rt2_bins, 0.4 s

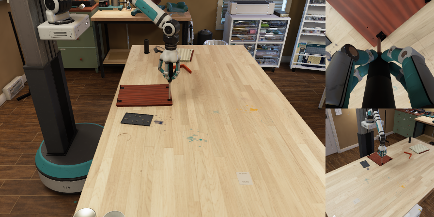R 691 -265 924, -2 2 -100, 100 -4 -2, 25, tips 0 -20 146, 17 -5 146, 12 16 146, -13 18 146, -21 -7 146. Base. Camera 683 -1569 1505, -2 86 -52, 100 2 0

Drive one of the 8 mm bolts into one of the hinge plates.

0 128 128 121 128 128 128 239 128 128 128 128 127 129 128 128 128 128 128 128 128 128 128 128 128 128
